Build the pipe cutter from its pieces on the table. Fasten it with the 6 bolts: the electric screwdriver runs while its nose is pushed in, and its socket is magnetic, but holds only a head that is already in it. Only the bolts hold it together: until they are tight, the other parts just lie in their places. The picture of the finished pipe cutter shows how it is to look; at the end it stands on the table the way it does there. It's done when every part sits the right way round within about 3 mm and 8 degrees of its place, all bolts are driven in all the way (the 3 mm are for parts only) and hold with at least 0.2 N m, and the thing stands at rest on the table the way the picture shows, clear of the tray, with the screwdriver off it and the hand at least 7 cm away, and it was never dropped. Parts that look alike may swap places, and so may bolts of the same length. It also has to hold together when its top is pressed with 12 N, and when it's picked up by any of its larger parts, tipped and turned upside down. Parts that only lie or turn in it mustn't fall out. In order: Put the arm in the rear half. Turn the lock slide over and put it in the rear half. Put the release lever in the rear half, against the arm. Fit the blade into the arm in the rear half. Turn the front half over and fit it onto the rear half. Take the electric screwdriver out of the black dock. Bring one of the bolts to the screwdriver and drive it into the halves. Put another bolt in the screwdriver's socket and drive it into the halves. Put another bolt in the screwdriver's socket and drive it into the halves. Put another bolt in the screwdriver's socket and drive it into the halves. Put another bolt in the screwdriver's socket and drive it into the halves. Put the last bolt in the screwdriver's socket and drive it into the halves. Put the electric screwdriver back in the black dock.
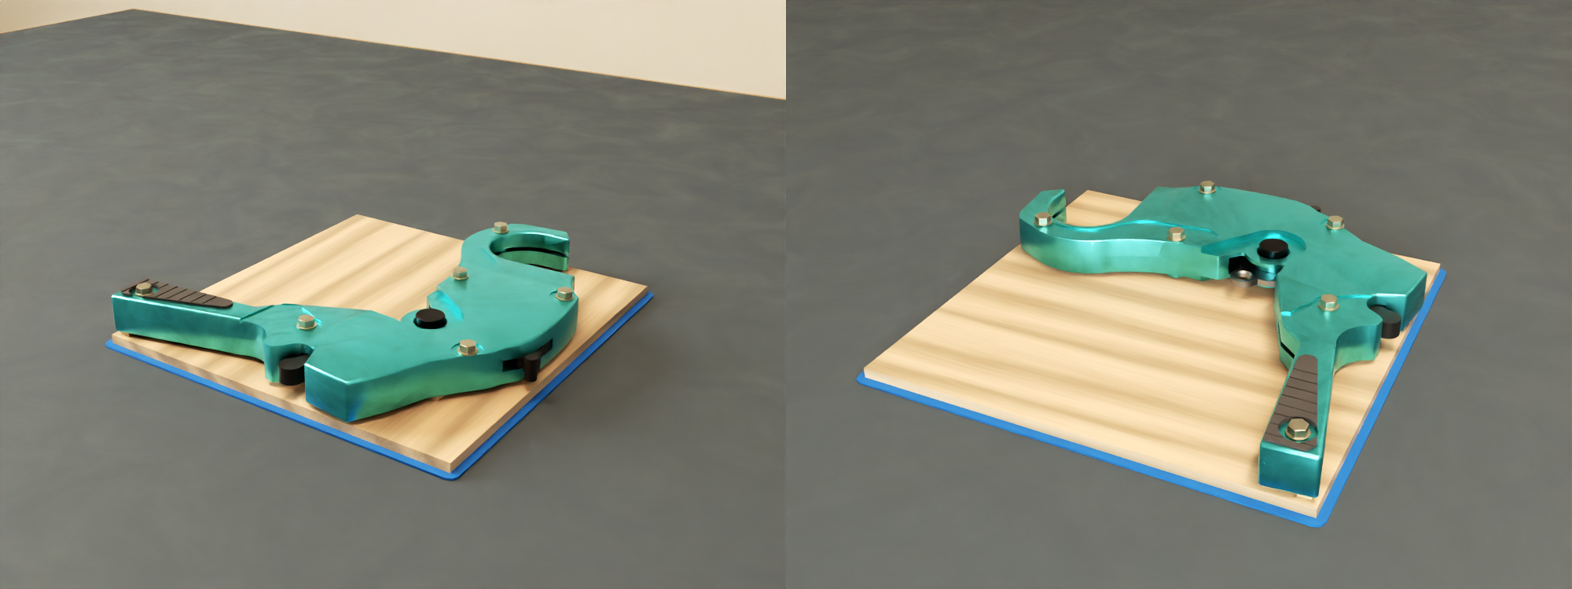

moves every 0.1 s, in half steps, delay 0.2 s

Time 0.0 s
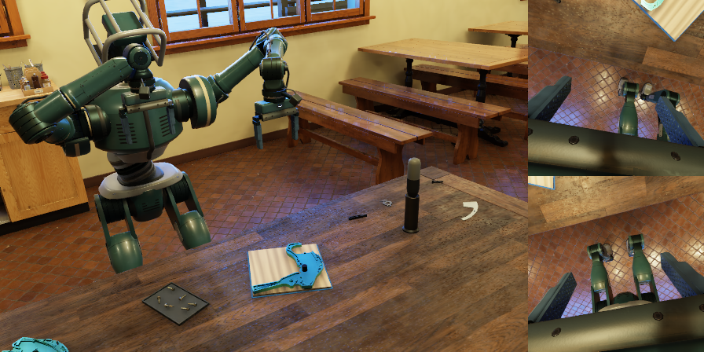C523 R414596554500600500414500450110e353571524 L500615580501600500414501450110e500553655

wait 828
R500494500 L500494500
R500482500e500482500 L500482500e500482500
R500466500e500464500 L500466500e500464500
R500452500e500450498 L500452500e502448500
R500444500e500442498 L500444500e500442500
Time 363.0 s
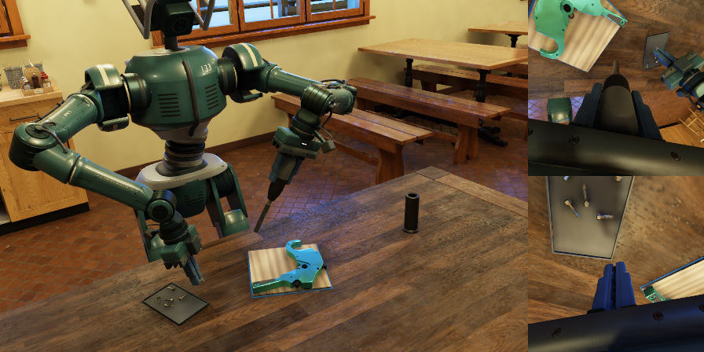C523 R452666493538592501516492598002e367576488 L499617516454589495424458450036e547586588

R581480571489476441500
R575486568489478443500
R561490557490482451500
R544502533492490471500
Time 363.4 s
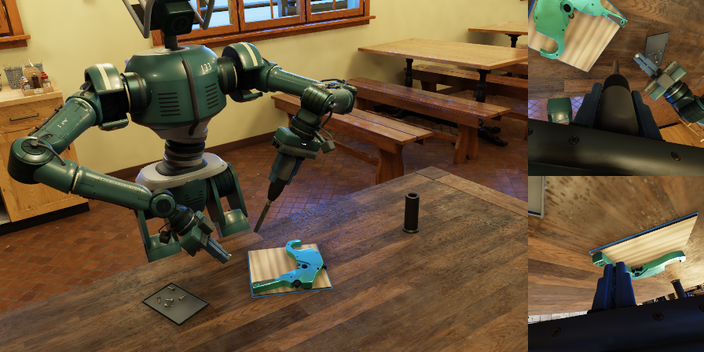C523 R467662506569572505498496600002e363591492 L499617516454589495424458450036e547586588

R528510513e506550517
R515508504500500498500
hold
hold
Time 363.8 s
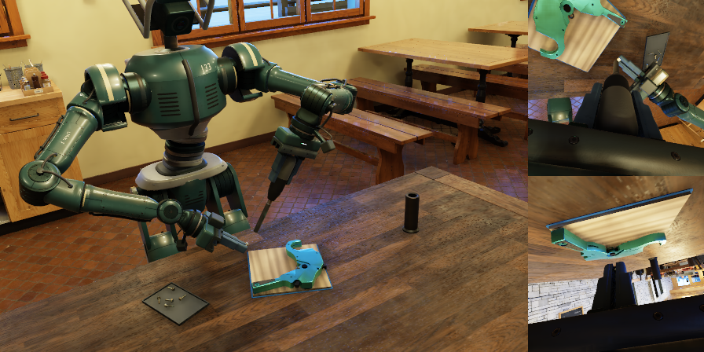C523 R476662513580559507491500600002e363602496 L499617516454589495424458450036e547586588

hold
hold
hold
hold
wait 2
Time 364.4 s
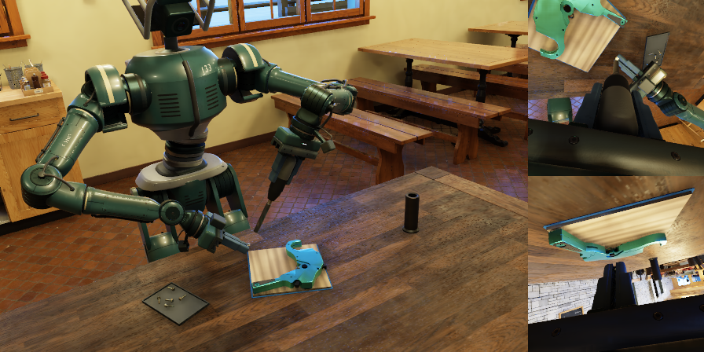C523 R476662513580559507491500600002e363602496 L499617516454589495424458450036e547586587

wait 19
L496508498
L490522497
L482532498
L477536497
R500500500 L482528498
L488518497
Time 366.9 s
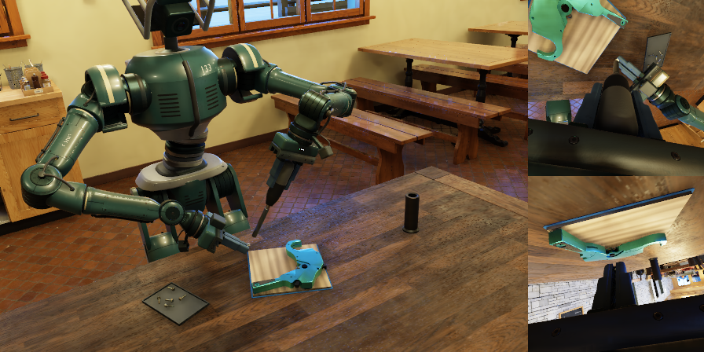C523 R476662513580559507491500600002e363602496 L496622515454589495424458450036e546589587

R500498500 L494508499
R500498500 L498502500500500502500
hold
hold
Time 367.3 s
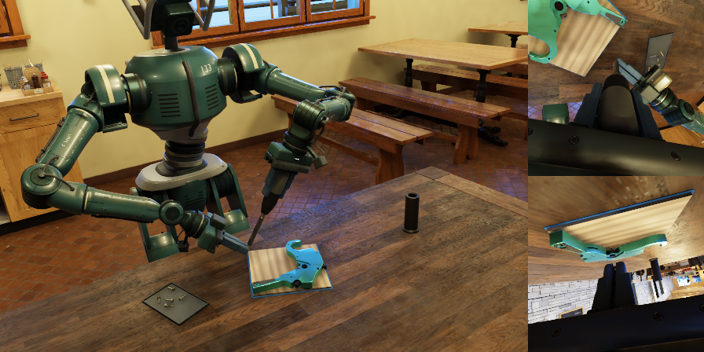C523 R475662513580560507491500600002e363602496 L494626515454589495424458450036e545590586

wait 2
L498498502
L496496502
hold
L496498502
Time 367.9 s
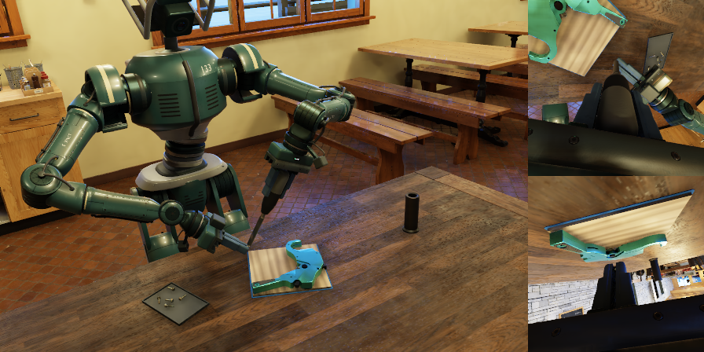C523 R475662513580559507491500600002e363602496 L494626515454589495424458450036e545590587

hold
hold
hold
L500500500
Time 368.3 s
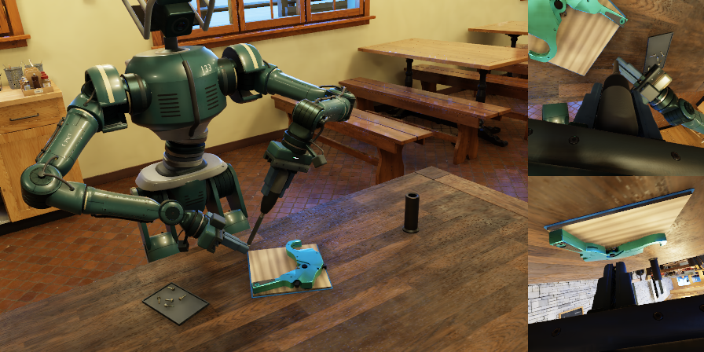C523 R475662513580559507491500600002e363602496 L494625515454589495424458450036e545590587

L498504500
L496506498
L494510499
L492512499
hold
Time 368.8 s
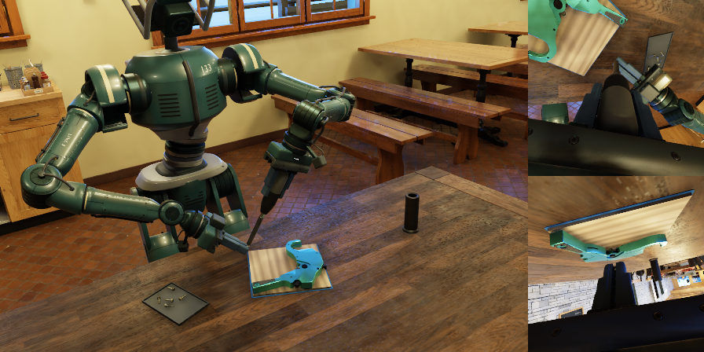C523 R475663513580560507491500600002e363602496 L494626515454589495424458450036e545591586

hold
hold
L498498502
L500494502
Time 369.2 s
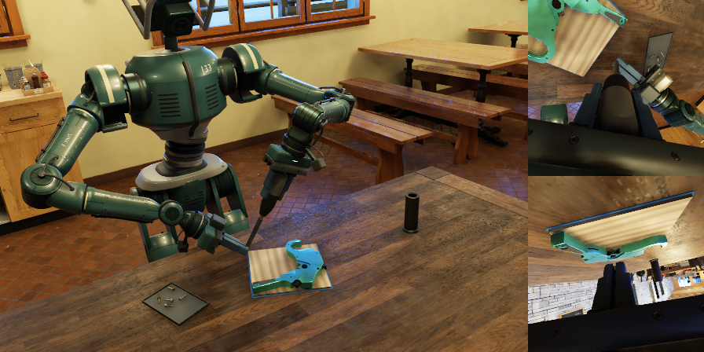C523 R475663513580560507491500600002e363602496 L493627515454589495424458450036e545591586

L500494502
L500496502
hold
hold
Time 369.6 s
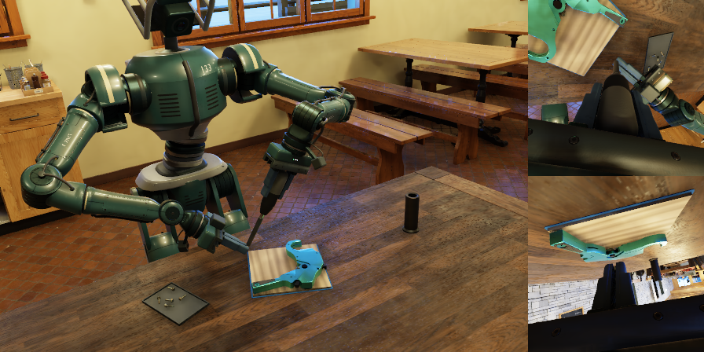C523 R476662513580559507491500600002e363602496 L494626515454589495424458450036e545591587

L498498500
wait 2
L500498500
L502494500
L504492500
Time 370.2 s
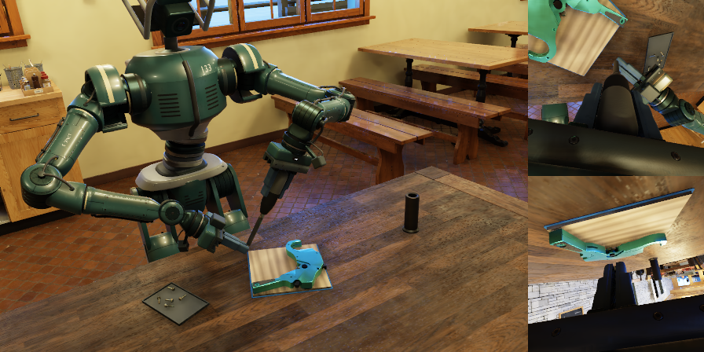C523 R476662513580559507491500600002e363602496 L494626515454589495424458450036e545591587

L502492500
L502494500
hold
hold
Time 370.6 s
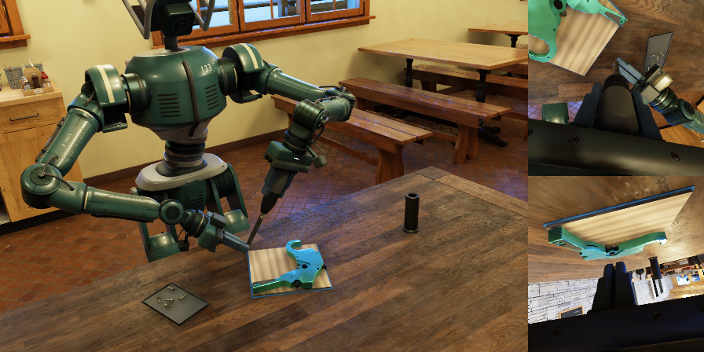C523 R476661513581559507491500600002e363602496 L494625515454589495424458450036e545590587

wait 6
R498506500500500502514
R498506500500500502506
hold
hold
R496498500 L500496500
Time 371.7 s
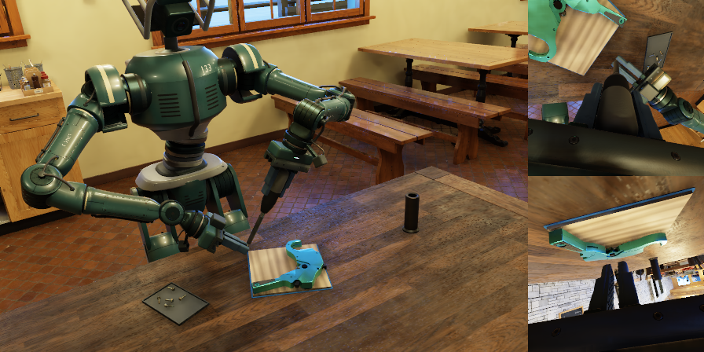C523 R476662513580559507491500600007e363602496 L494625515454588495424458450036e545590587

R484490500 L506490501
R469482496500502504500e468488506 L508480499500500498500
R451484482504508518500 L505476489501500490500
R439492465508512533500 L493476475502500482500
R436506451512516547500 L479488458503500475500
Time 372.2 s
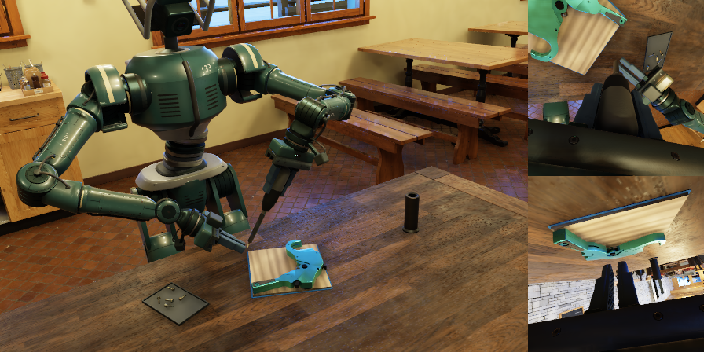C523 R471660512579561506492500600007e358598496 L495623515455589496424459450036e545588585

R437516447513520555500 L468502450502500469500
R437520445511522557500e528450479 L462512450502500468500
R437522443509524557500 L462514452502500468500
R435526441507526558500 L464516452502500469500
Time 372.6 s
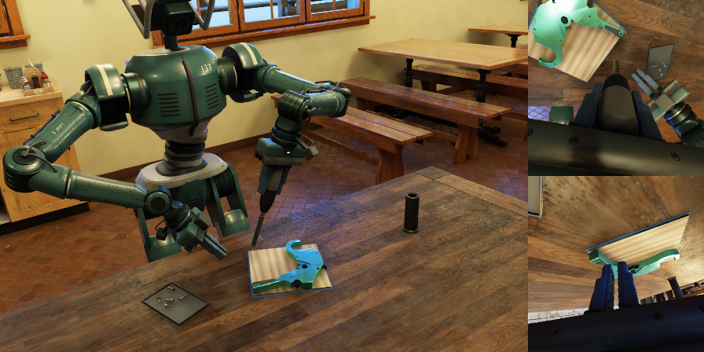C523 R458661502554584503507492599007e360586492 L491622506473596498417476450036e536582571

R435530443505526558500 L466518454501500472500
R441530447502524554500 L474522465499500476500
R450530456502520546500 L483526480500500484500
R471530473499512528500 L493524491
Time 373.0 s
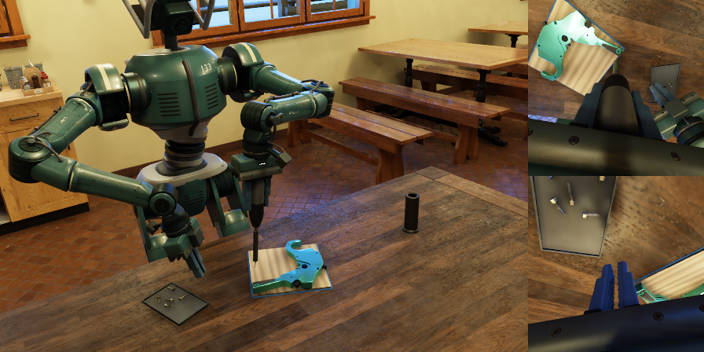C523 R443668488512599501530496595007e368582489 L483626495497600500414497449036e523579559

R489528489499506510500e522506497 L496518498
R496518498 Le502500500
L500502502
R500500500
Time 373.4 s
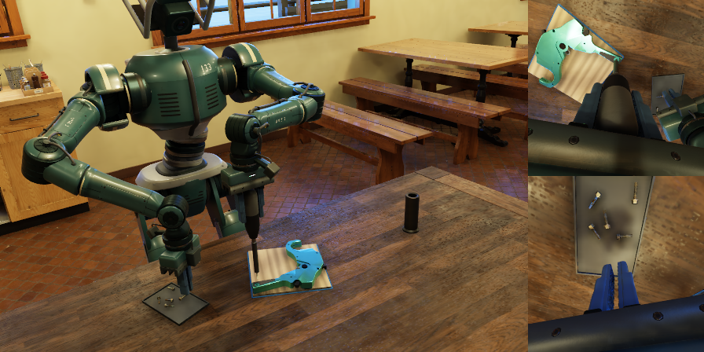C523 R439673485499600501536500593007e373583489 L482630494500600500414500449036e521580558

hold
hold
hold
hold
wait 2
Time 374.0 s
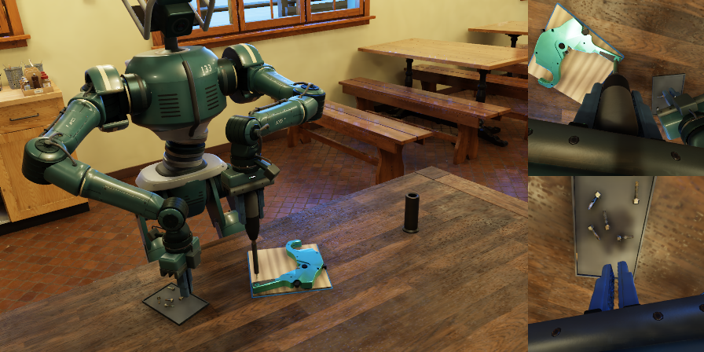C523 R439673485500600500536500593007e373583489 L482631494500600500414500449036e521580558

hold
hold
hold
hold
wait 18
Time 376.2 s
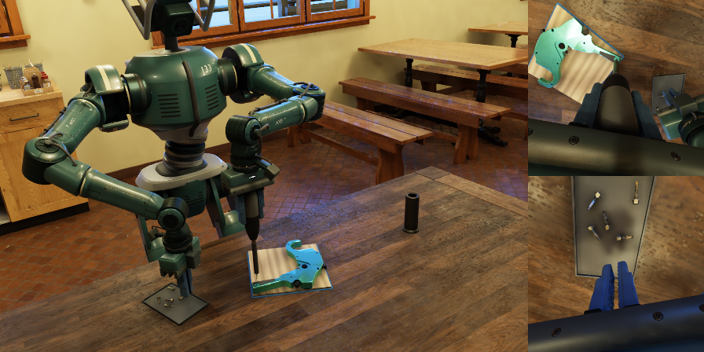C523 R439673485500600500536500593007e373583489 L482631494500600500414500449036e521580558

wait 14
L498506500
L496516498
L498520498
L500516498
